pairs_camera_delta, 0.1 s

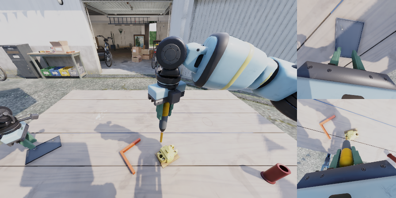R 57 55 364, 0 83 56, 88 -27 40, 31. L -614 235 523, 7 80 59, 60 44 -67, 34. Base. Camera 554, 0 -83 -56

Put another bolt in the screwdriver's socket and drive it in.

R: position x=+0 y=-1 z=+0 grip=-30 | L: position x=-30 y=+15 z=+10 rotation rx=-2.0 ry=-4.4 rz=+1.2 | base forward=+0 left=+0 turn_left=+0.0
